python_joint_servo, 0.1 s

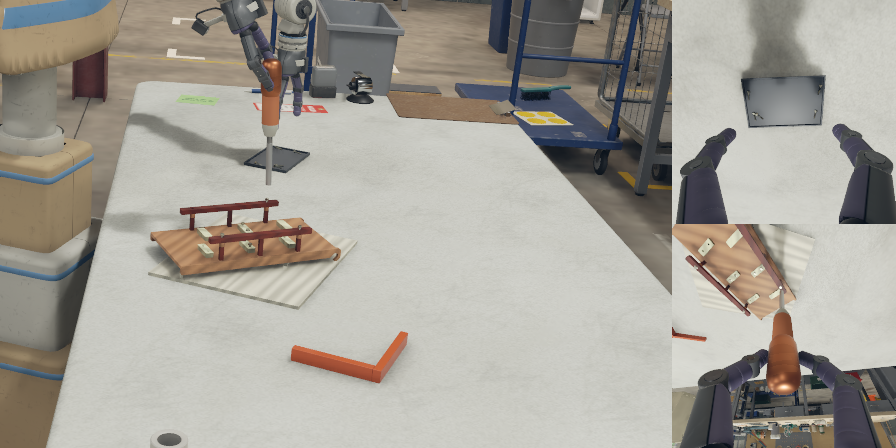R joints 114 3 -103 92 -71 -5 82, 482 -46 288, 46 10 -88, -14 99 4, 29, tips 0 -24 145, 0 22 146. L joints 87 51 -104 92 -73 -3 37, 390 384 100, 0 0 -100, 6 100 0, 114, tips 0 65 146, 0 -65 147. Torso joints 531. Base. Camera 1027 -1787 739, -21 91 -36, 96 26 9
right.servo_j([1.982, 0.058, -1.798, 1.602, -1.241, -0.087, 1.431])
right.gripper.move(0.029)
right.move_thumb(0.000, -0.024, 0.145)
right.move_index(0.000, 0.022, 0.146)
left.servo_j([1.525, 0.894, -1.810, 1.607, -1.282, -0.048, 0.652])
left.gripper.move(0.114)
left.move_thumb(0.000, 0.065, 0.146)
left.move_index(0.000, -0.065, 0.147)
torso.move(0.531)
base.move(0.000, 0.000, 0.000)

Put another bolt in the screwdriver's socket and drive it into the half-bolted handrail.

right.servo_j([1.983, 0.058, -1.797, 1.604, -1.243, -0.087, 1.432])
right.gripper.move(0.014)
right.move_thumb(0.000, 0.000, 0.135)
right.move_index(0.000, -0.013, 0.130)
left.gripper.move(0.113)
